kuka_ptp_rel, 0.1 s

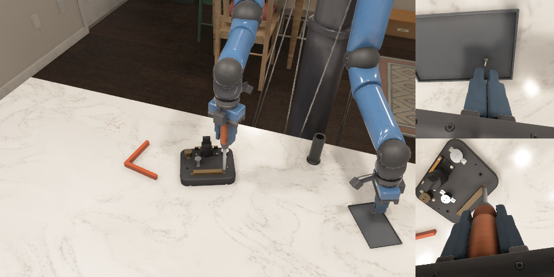R joints -35 30 64 0 -94 21, 516 95 950, 0 0 -100, -26 97 0, 32. L joints 52 0 79 -9 -77 83, 265 506 796, -11 11 -99, -73 -69 0, 6. Torso joints 816. Base. Camera 1082 658 1674, -49 -55 -68, -75 66 0

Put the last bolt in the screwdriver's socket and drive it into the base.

R: PTP_REL {A1 -0.04, A2 -0.07, A3 -0.18, A4 0.00, A5 0.25, A6 0.04}
R: GRIP(0.0)
L: PTP_REL {A1 -0.01, A2 0.12, A3 -0.47, A4 -0.01, A5 0.34, A6 0.07}
L: GRIP(7.9)
